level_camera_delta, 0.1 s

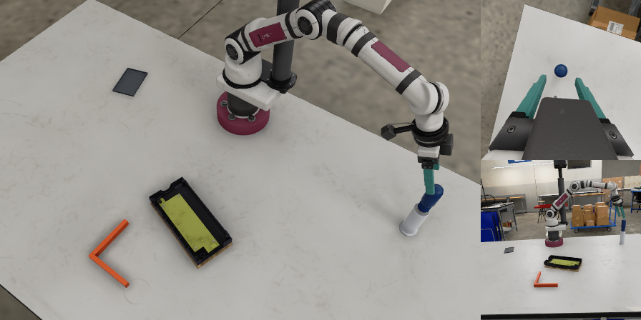R 433 835 523, 34 93 -13, -38 1 -92, 60. Camera 1086, 0 83 56, 100 0 0

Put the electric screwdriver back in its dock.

done
